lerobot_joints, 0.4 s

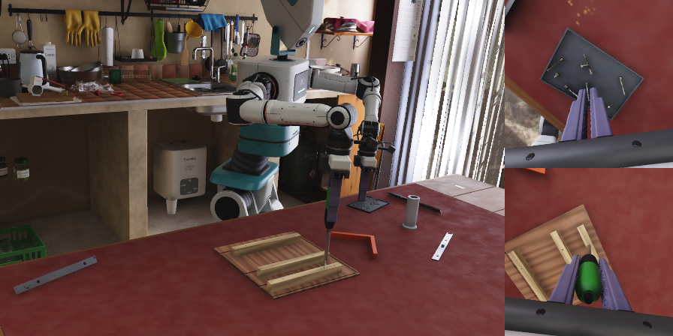R joints 88 83 -83 71 -93 96 -29, 395 -629 185, -1 -1 -100, 30 -95 1, 30. L joints 87 10 -110 91 -93 69 99, 411 -2 26, 0 0 -100, 29 -96 0, 6. Torso joints 352. Base. Camera 589 -1949 702, -29 91 -29, 95 31 5
{"right_j1.pos": 88.5, "right_j2.pos": 82.5, "right_j3.pos": -82.8, "right_j4.pos": 71.0, "right_j5.pos": -92.8, "right_j6.pos": 95.7, "right_j7.pos": -29.2, "right_grip.pos": 23, "left_j1.pos": 86.7, "left_j2.pos": 9.8, "left_j3.pos": -110.1, "left_j4.pos": 91.1, "left_j5.pos": -93.1, "left_j6.pos": 69.2, "left_j7.pos": 99.5, "left_grip.pos": 5, "t1.pos": 351.7, "forward.pos": 0.0, "left.pos": 0.0, "turn_left.pos": 0.0}

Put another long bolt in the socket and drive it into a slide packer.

{"right_j1.pos": 87.3, "right_j2.pos": 82.9, "right_j3.pos": -83.2, "right_j4.pos": 71.5, "right_j5.pos": -92.4, "right_j6.pos": 94.1, "right_j7.pos": -28.9, "right_grip.pos": 0, "left_j1.pos": 86.7, "left_j2.pos": 9.8, "left_j3.pos": -110.1, "left_j4.pos": 91.1, "left_j5.pos": -93.1, "left_j6.pos": 69.2, "left_j7.pos": 99.5, "left_grip.pos": 6, "t1.pos": 351.8, "forward.pos": -0.1, "left.pos": 0.0, "turn_left.pos": 0.0}
